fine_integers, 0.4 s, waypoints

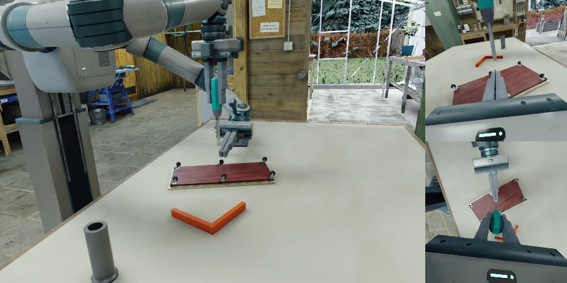R 600 -72 1007, 0 0 -100, 96 -28 0, 28. L 603 -39 831, 0 -97 -26, -100 0 0, 2. Base. Camera 882 -897 1156, -33 89 -30, 94 33 -5
59959,-7231,100670,25095,18883,-45,2807,60271,-3923,83135,13992,-13971,10752,160,0,0,0

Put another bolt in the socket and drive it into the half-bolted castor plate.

59929,-7354,100124,25089,18877,-42,18,59950,-5988,83329,13896,-13873,10826,0,1,-57,2
